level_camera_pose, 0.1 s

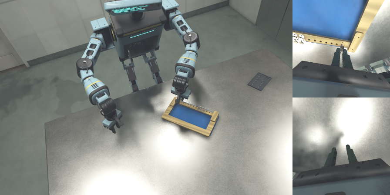R -315 1111 749, -2 100 -1, -54 -2 -84, 31. L 88 1138 966, 5 96 26, -86 -9 51, 9. Base. Camera 1197, -9 75 66, 99 12 0
R421778437498600499446498416031 L522784491505596526414491551009 B500500500

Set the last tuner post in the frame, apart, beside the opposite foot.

L522785492504596526414490550000
